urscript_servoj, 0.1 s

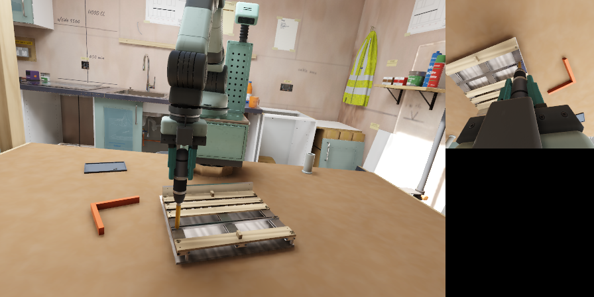R joints 8 43 3 97 -3 41 -12, 512 -86 937, 0 0 -100, 13 -99 0, 31. Camera 1062 -43 1160, -96 8 -27, 5 99 11
servoj([0.1419, 0.7506, 0.0460, 1.6849, -0.0475, 0.7072, -0.2037])
rq_move(171)

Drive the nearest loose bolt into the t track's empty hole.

servoj([0.1400, 0.7562, 0.0431, 1.6898, -0.0464, 0.6927, -0.1980])
rq_move(254)
